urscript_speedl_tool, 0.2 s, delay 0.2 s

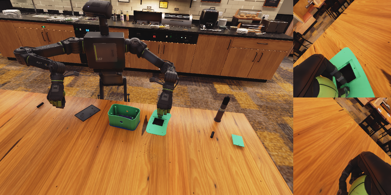R -451 586 673, 0 100 0, 9 0 -100, 0, tips 16 42 107, 19 50 108, 6 44 67, -10 42 59, -22 40 54. L 105 597 644, 0 100 -6, 31 5 95, 0, tips 15 -38 124, 16 -56 125, 6 -45 63, -10 -43 56, -22 -41 51. Base. Camera 748, 3 59 80, 100 -5 0

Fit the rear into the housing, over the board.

speedl(in_tool([0.000, 0.000, 0.000, 0.00, 0.00, 0.00]), a=5) # right
rq_move(255) # right
set_thumb([0.000, 0.000, 0.000]) # right
set_index([0.000, 0.000, 0.000]) # right
set_middle([0.000, 0.000, 0.000]) # right
set_ring([0.000, 0.000, 0.000]) # right
set_little([0.000, 0.000, 0.000]) # right
speedl(in_tool([0.094, -0.008, -0.004, 0.00, 0.02, 0.70]), a=5) # left
rq_move(254) # left
set_thumb([0.000, 0.000, 0.000]) # left
set_index([0.000, 0.000, 0.000]) # left
set_middle([0.000, 0.000, 0.000]) # left
set_ring([0.000, 0.000, 0.000]) # left
set_little([0.000, 0.000, 0.000]) # left
set_base([0.000, 0.000, 0.00])
